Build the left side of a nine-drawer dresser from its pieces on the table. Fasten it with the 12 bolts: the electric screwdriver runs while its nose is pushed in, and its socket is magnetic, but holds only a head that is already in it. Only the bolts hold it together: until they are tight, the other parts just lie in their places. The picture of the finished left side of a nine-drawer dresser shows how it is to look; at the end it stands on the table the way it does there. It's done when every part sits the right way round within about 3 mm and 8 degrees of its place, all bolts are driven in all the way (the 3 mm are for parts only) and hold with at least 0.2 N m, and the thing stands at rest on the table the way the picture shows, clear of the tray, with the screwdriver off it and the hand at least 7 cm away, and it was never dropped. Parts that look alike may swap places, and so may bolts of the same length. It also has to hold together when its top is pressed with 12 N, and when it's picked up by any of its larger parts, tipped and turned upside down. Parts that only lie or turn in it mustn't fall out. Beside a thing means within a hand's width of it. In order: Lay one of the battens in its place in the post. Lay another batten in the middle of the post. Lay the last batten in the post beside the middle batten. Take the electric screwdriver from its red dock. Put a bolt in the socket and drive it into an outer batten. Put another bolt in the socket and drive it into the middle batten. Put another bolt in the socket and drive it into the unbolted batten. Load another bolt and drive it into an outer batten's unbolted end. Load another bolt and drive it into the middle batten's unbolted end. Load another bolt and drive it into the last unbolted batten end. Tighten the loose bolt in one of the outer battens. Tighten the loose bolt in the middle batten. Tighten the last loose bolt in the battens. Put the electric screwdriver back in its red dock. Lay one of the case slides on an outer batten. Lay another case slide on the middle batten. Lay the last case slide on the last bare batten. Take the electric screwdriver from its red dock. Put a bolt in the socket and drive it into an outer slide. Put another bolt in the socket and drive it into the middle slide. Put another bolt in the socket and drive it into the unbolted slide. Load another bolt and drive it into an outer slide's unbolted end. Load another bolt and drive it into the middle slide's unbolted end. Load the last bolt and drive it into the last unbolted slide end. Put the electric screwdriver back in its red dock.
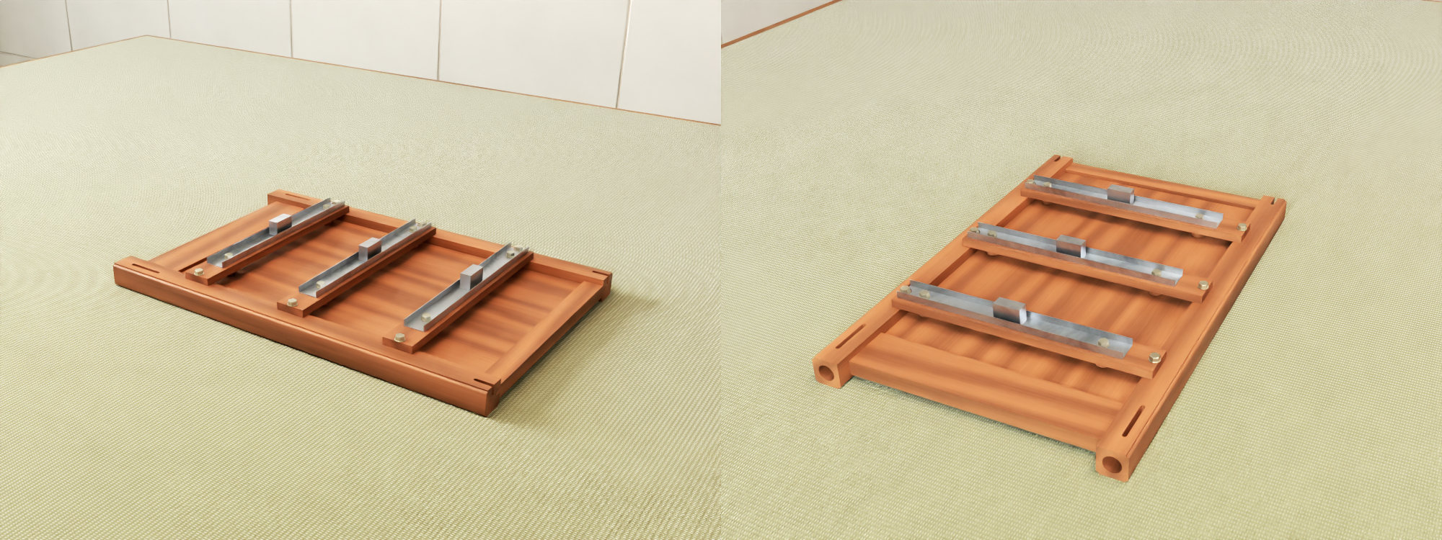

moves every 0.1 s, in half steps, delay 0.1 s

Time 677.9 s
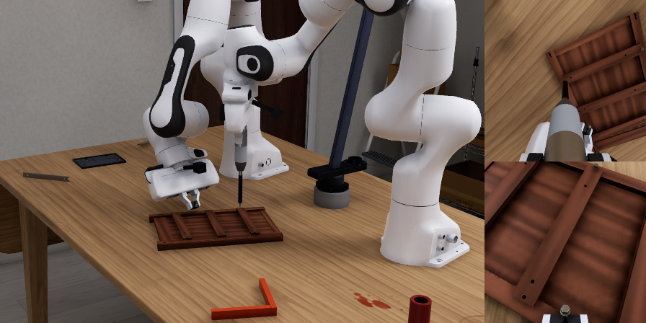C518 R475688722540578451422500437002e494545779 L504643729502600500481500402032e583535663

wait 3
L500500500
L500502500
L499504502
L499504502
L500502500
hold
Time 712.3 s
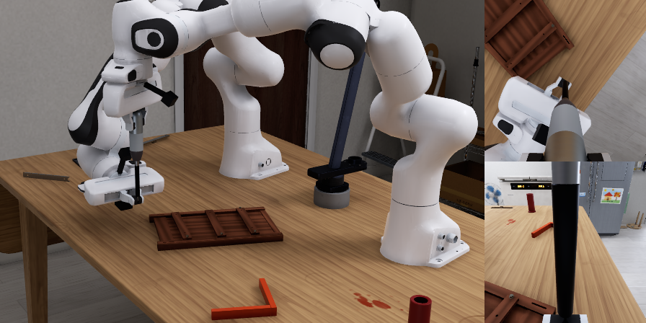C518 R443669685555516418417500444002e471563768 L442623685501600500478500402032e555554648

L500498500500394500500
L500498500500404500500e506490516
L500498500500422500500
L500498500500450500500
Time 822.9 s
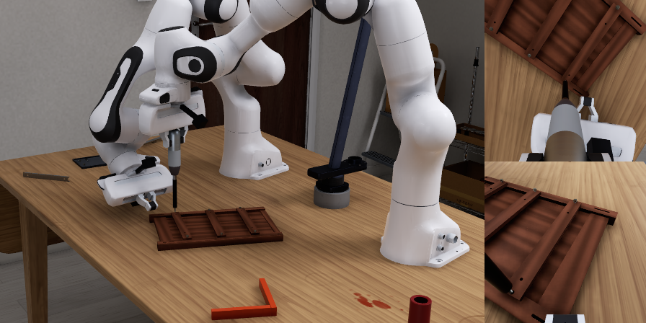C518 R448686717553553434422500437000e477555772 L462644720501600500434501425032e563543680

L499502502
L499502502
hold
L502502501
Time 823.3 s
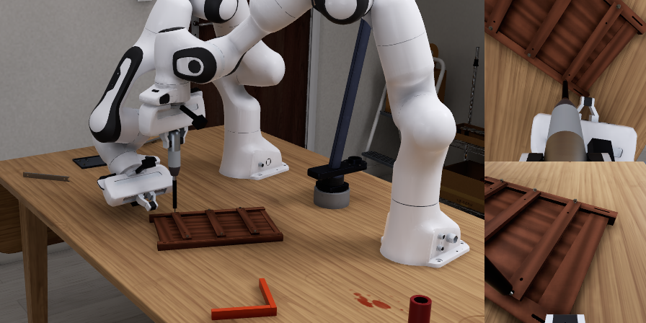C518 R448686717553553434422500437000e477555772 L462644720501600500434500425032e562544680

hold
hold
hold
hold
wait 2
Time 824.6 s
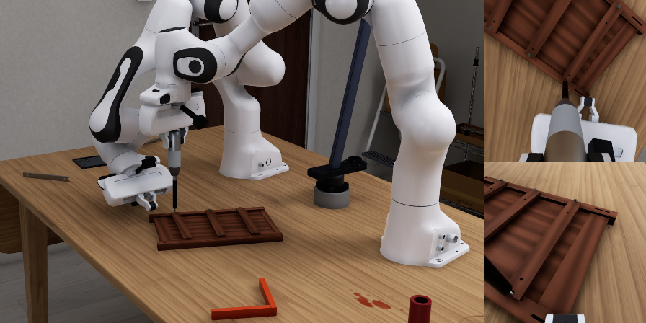C518 R448686717553553434422500437000e477555772 L462644720501600500434500425032e563544680

L498494499
hold
hold
hold
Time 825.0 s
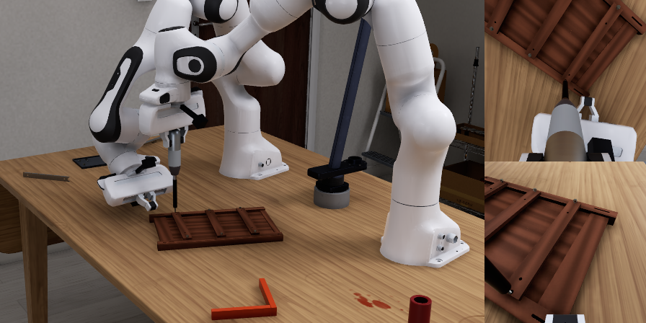C518 R448686717553553434422500437000e477555772 L462644720501600500434501425032e563543680

hold
hold
hold
hold
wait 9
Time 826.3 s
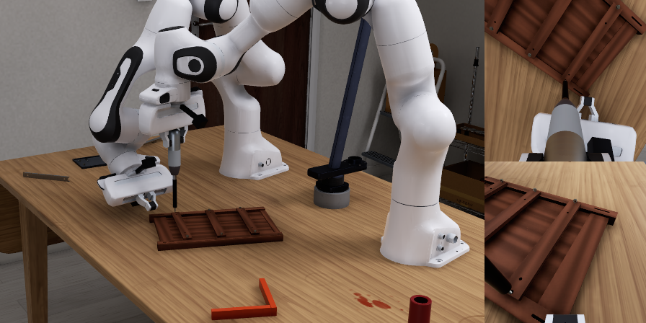C518 R448686717553553434422500437000e477555772 L462644720501600500434501425032e563543680

hold
hold
hold
L502498499
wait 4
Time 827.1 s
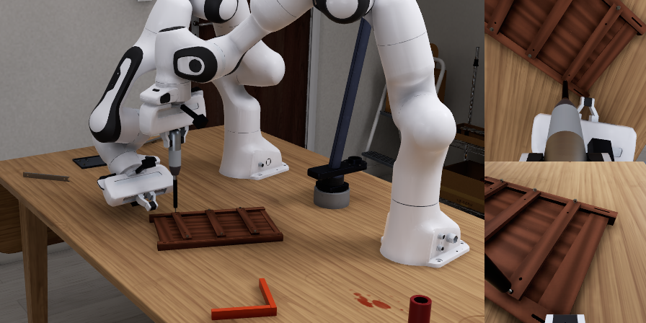C518 R448686717553553434422500437000e477555772 L462644720501600500434501425032e563543680

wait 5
L498498499
hold
hold
hold
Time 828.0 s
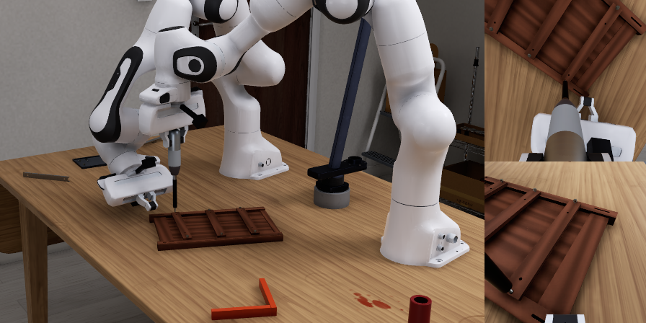C518 R448686717553553434422500437000e477555772 L462644720501600500434501425032e563543680

hold
hold
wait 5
L500500500
L500502500
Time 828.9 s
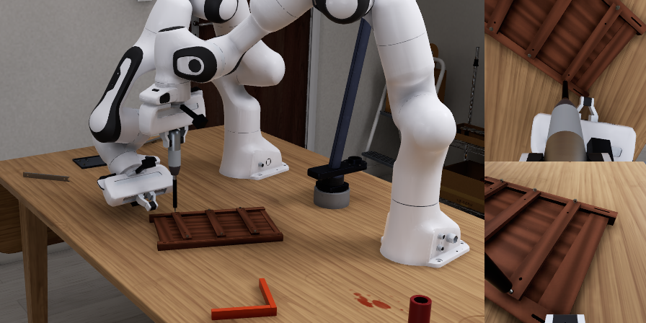C518 R448686717553553434422500437000e477555772 L462644720501600500434501425032e563543680

L500502500
L500502500
L500502500
hold
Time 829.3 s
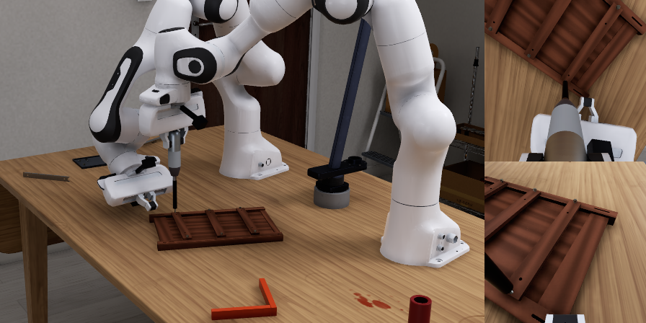C518 R448686717553553434422500437000e477555772 L462644720501600500434501425032e562544680

hold
hold
hold
hold
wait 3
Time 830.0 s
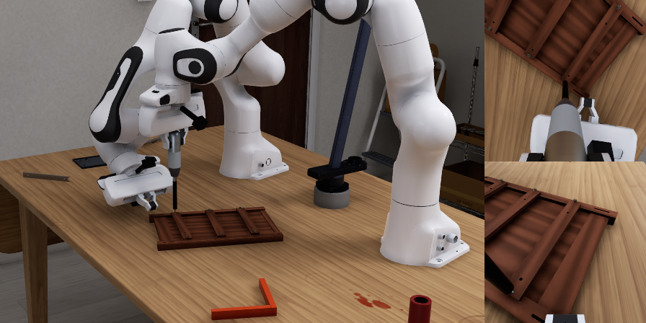C518 R448686717553553434422500437000e477555772 L462645720501600500434501425032e562544680

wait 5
L504498501
L506498502
L506498502
L506498502
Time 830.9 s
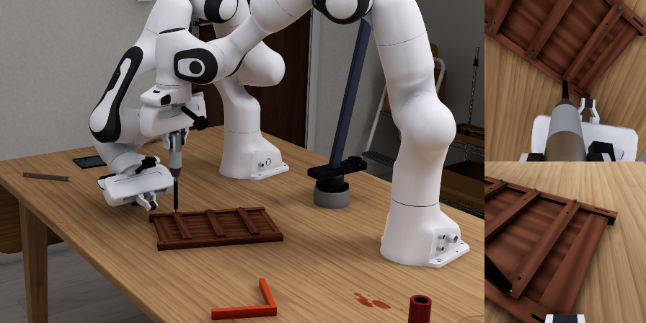C518 R448686717553553434422500437000e477555772 L463645720501600500434501425032e563543680

hold
L504498501
hold
hold
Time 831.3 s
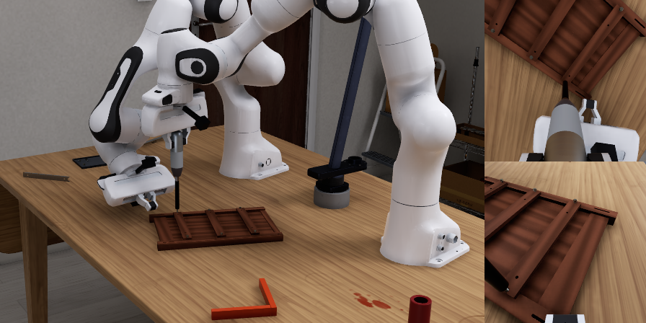C518 R448686717553553434422500437000e477555772 L463645720501600500434501425032e564543680

L500500500
L500502500
L500502500
L500502500
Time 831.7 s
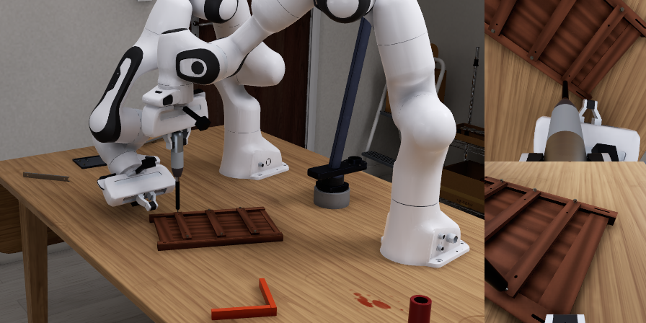C518 R448686717553553434422500437000e477555772 L463645720501600500434501425032e563543680

L498504499
hold
hold
hold
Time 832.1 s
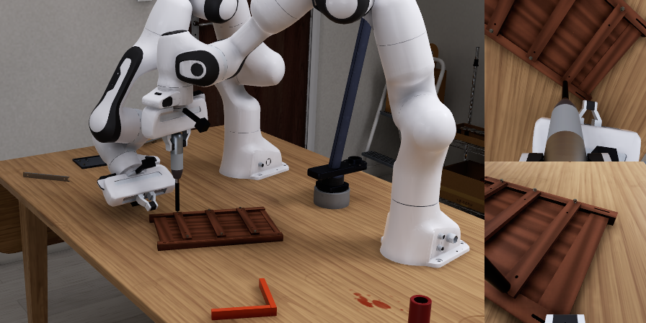C518 R448686717553553434422500437000e477555772 L463646720501600500434501425032e563543680

hold
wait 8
L502500501
hold
hold
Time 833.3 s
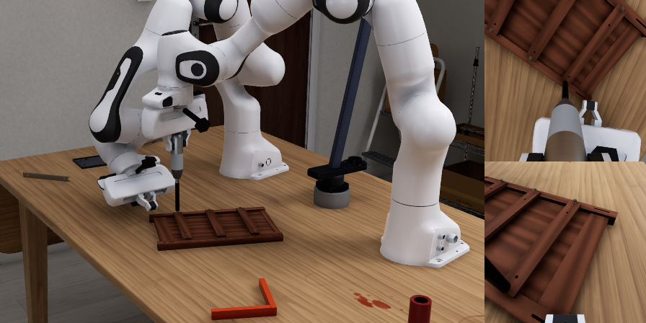C518 R448686717553553434422500437000e477555772 L463646720501600499434500425032e563543680

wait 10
L500496500
L500494500
hold
hold
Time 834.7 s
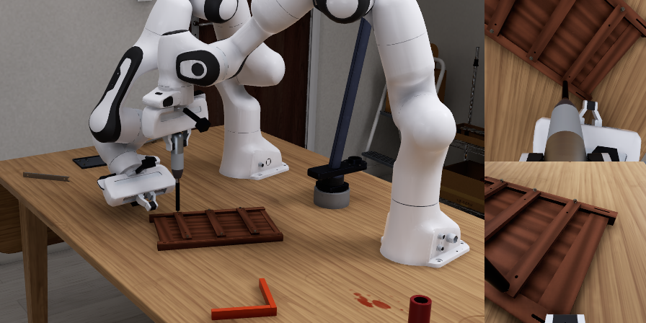C518 R448686717553553434422500437000e477555772 L464646720501600500434500425032e563543680

hold
L498498501
hold
hold
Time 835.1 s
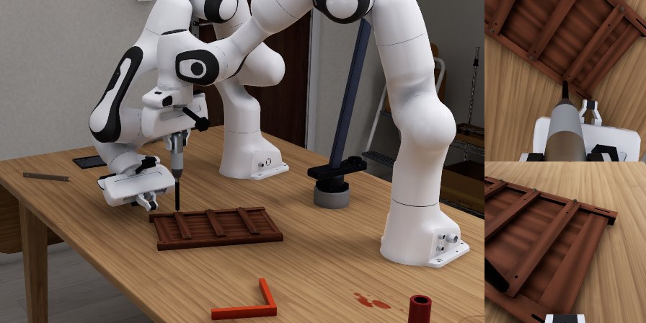C518 R448686717553553434422500437000e477555772 L463645720501600500434501425032e563543680

L500500500
L500502500
L500502500
L500502500
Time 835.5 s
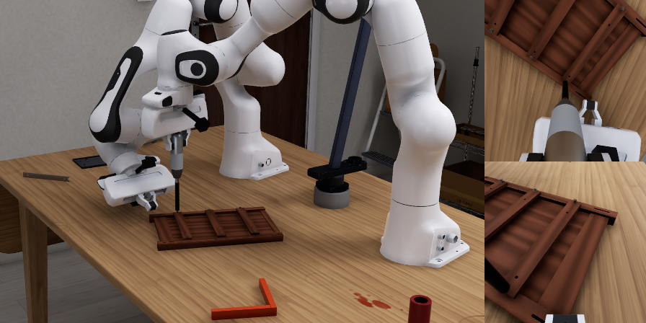C518 R448686717553553434422500437000e477555772 L463646720501600500434500425032e563543680

hold
L500500500
hold
hold
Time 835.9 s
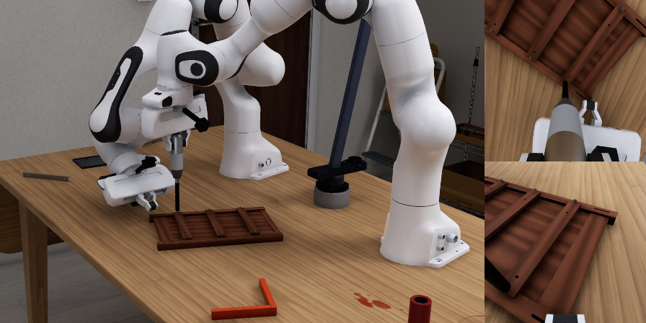C518 R448686717553553434422499437000e477555772 L463646720501600499434500425032e563543680

hold
hold
hold
hold
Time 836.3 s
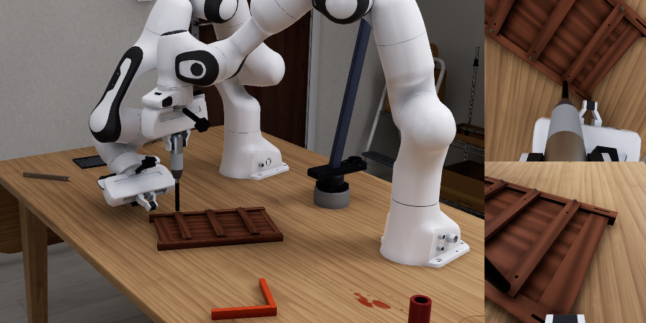C518 R448686717553553434422500437000e477555772 L463646720501600499434500425032e563543680

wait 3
L500498500
L500496500
L500494500
hold
L498496501
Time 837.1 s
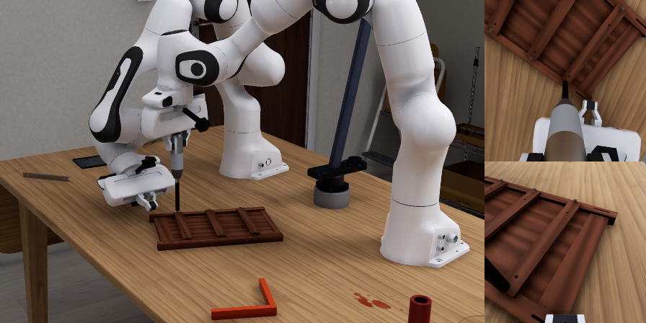C518 R448686717553553434422500437000e477555772 L463645720501600500434501425032e563543680

L498498501
L499498502
hold
hold
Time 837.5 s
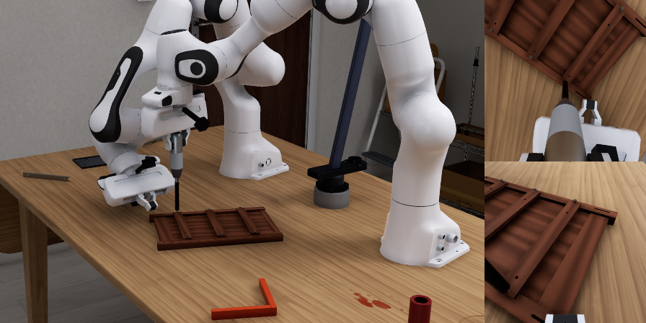C518 R448686717553553434422500437000e477555772 L463645720501600499434500425032e563543680

L499500502
L499502502
L500504500
L500502500
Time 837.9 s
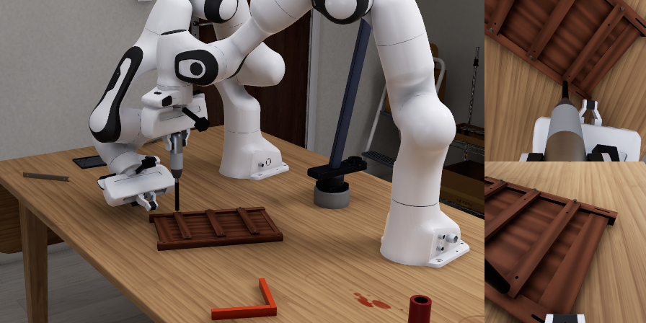C518 R448686717553553434422499437000e477555772 L463646721501600499434500425032e563544680

hold
hold
hold
hold
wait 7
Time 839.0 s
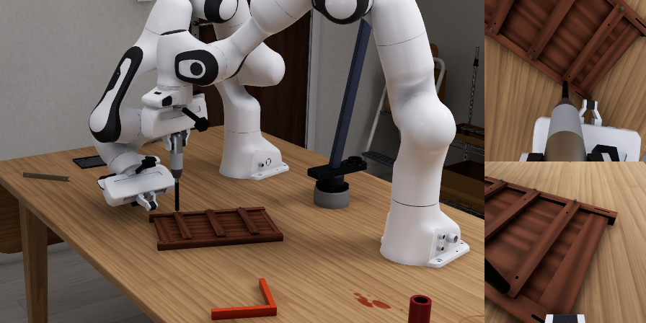C518 R448686717553553434422499437000e477555772 L463646721501600499434500425032e563544680

hold
L500498500
L500496500
hold
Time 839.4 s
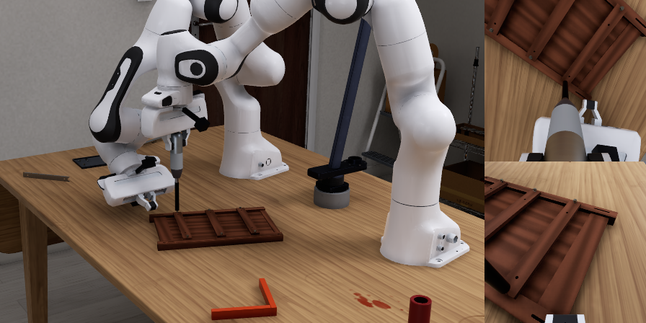C518 R448686717553553434422500437000e477555772 L463646721501600499434500425032e563543680

hold
L500496500
hold
hold
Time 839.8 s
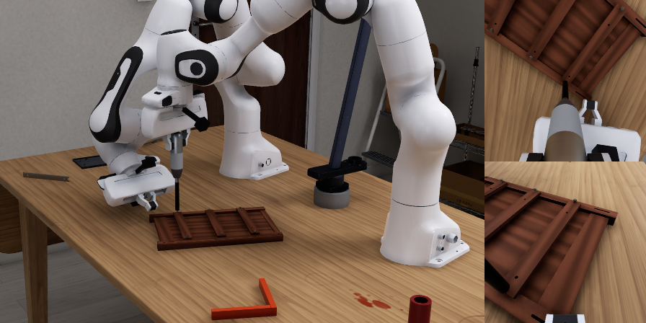C518 R448686717553553434422500437000e477555772 L463645720501600499434500425032e563543680

hold
L500500500
hold
hold
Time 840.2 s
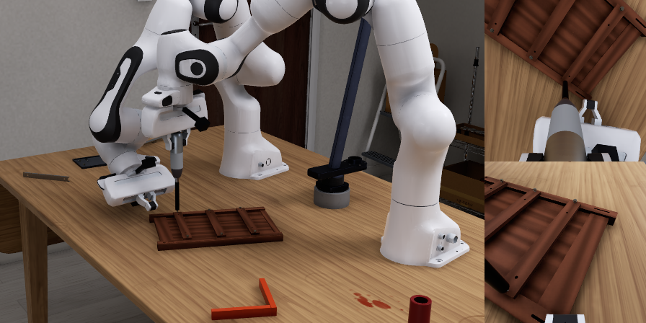C518 R448686717553553434422500437000e477555772 L463646720501600499434500425032e563543680

L500500500
hold
hold
hold
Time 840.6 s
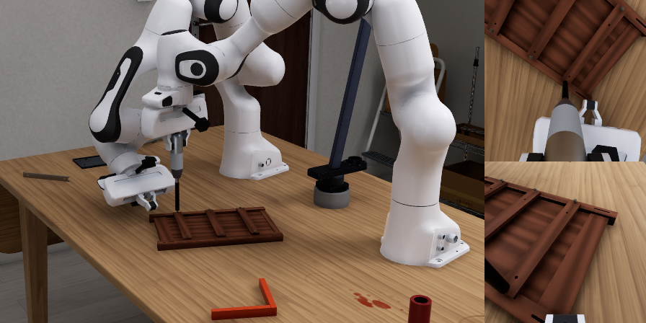C518 R448686717553553434422500437000e477555772 L463646720501600500434500425032e563543680

hold
hold
hold
hold
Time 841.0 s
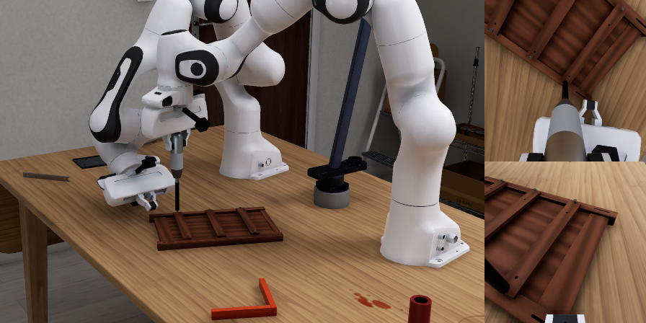C518 R448686717553553434422500437000e477555772 L463646720501600500434500425032e563543680

hold
hold
hold
hold
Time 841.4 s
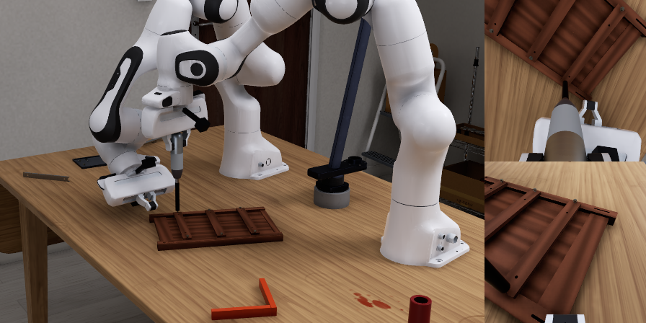C518 R448686717553553434422500437000e477555772 L463646720501600499434500425032e563543680

L499498502
L499496502
hold
L500496500
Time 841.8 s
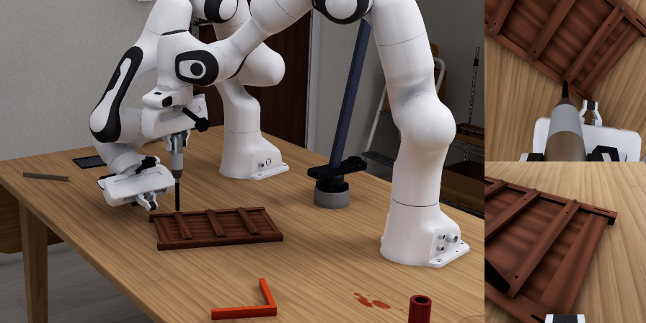C518 R448686717553553434422500437000e477555772 L463646721501600499434500425032e563543680

hold
L501496498
hold
hold
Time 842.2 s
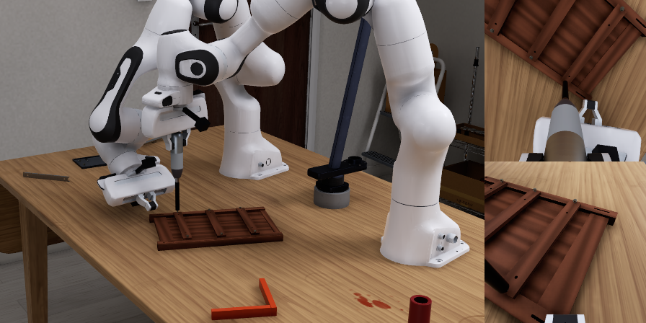C518 R448686717553553434422500437000e477555772 L463645720501600500434500425032e563543680

L500500500
hold
L500502500
hold
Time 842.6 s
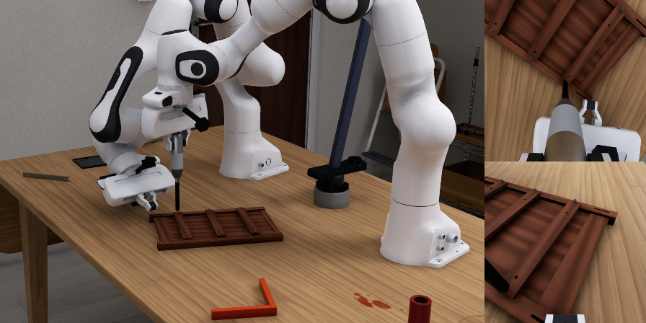C518 R448686717553553434422500437000e477555772 L463646720501600500434501425032e563543680

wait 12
L500500500
hold
L500502500
L502504499
L502508499
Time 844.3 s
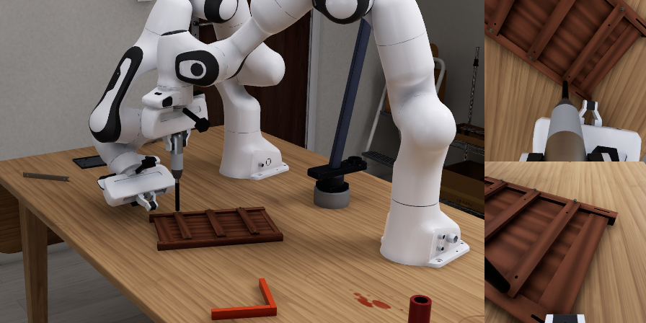C518 R448686717553553434422500437000e477555772 L463646720501600500434500425032e563543680

L502510499
L502510499
hold
L502508499
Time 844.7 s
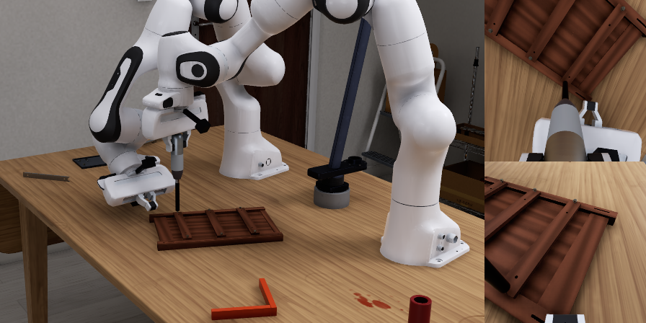C518 R448686717553553434422499437000e477555772 L464646720501600500434500425032e563543680

hold
L502510501
hold
hold
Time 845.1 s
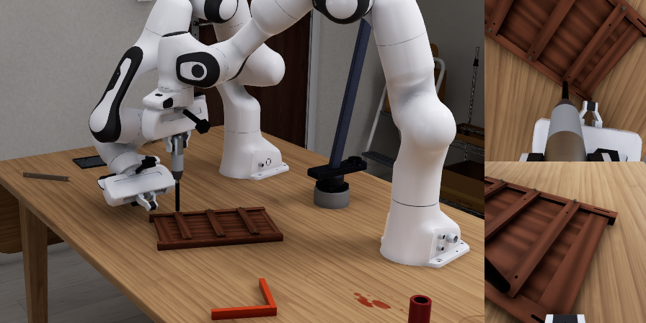C518 R448686717553553434422499437000e477555772 L463647720501600500434500425032e563543680

hold
hold
hold
hold
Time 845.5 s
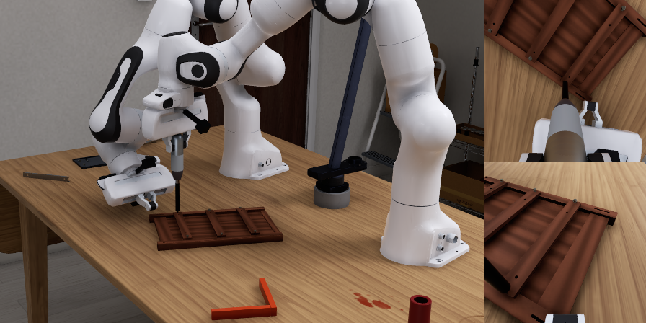C518 R448686717553553434422499437000e477555772 L463647720501600500434500425032e563543680

hold
hold
hold
hold
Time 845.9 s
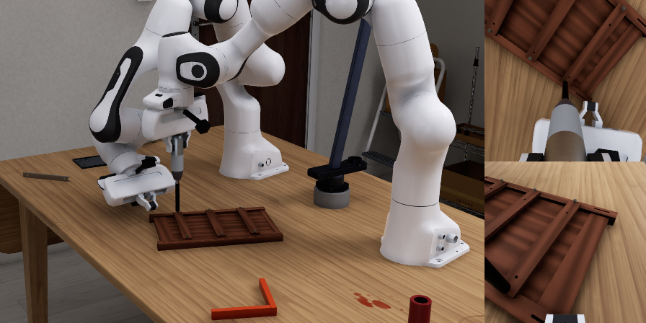C518 R448686717553553434422499437000e477555772 L463647720501600500434500425032e563543680

hold
hold
hold
L502508499
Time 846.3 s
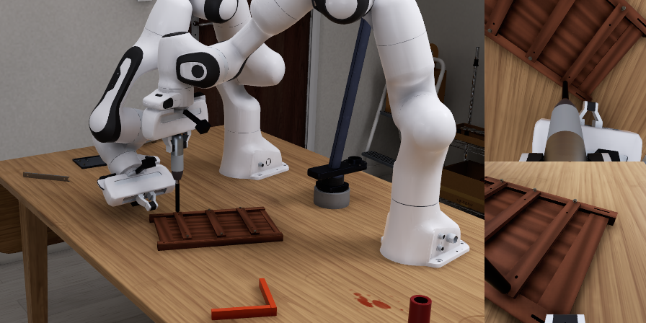C518 R448686717553553434422499437000e477555772 L463647720501600500434500425032e563544680

hold
L502508499
hold
hold
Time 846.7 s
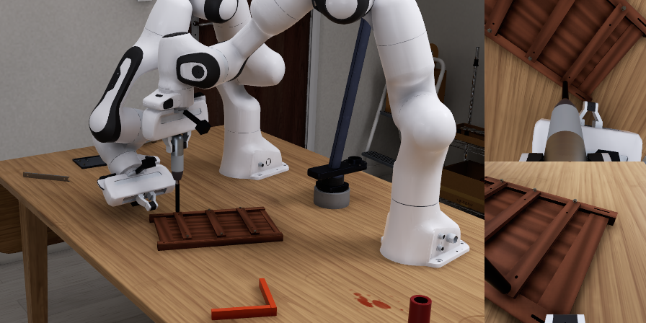C518 R448686717553553434422499437000e477555772 L464647720501600500434500425032e563543680

hold
hold
hold
hold
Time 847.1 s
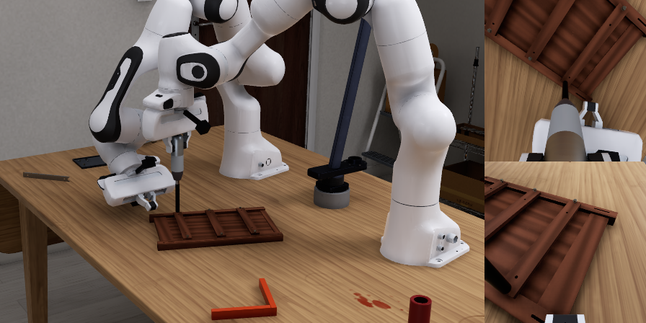C518 R448686717553553434422499437000e477555772 L464647720501600500434500425032e563543680

L502508499
hold
hold
hold
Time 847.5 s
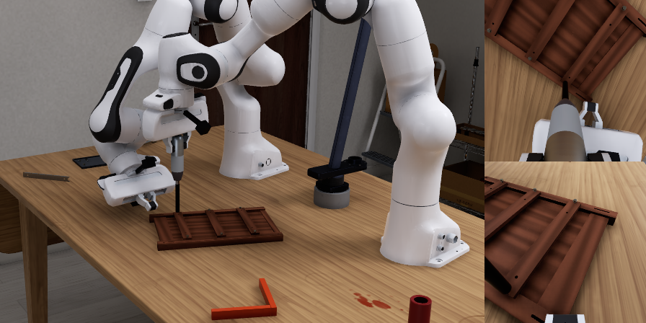C518 R448686717553553434422499437000e477555772 L464647720501600500434500425032e563543680

hold
L502508501
hold
hold
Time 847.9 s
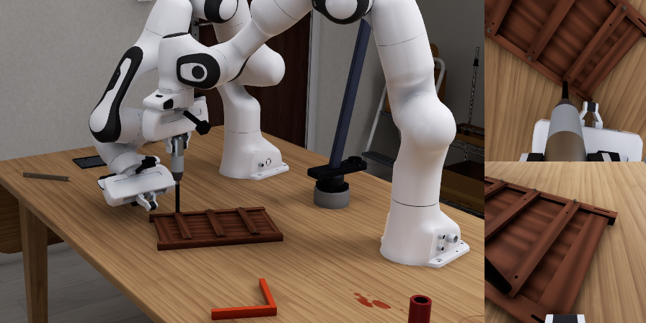C518 R448686717553553434422499437000e477555772 L464647720501600500434500425032e563544680

hold
L502508499
hold
hold
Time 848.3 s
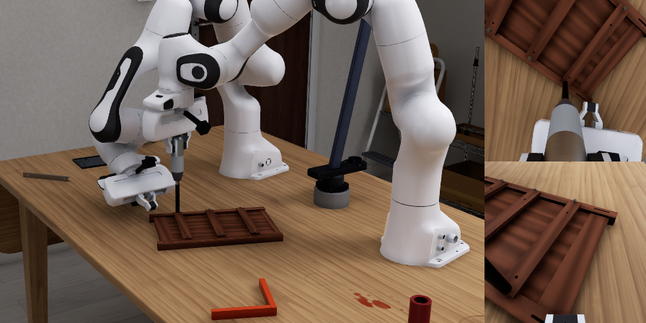C518 R448686717553553434422499437000e477555772 L464647720501600500435500424032e563544680

hold
hold
hold
hold
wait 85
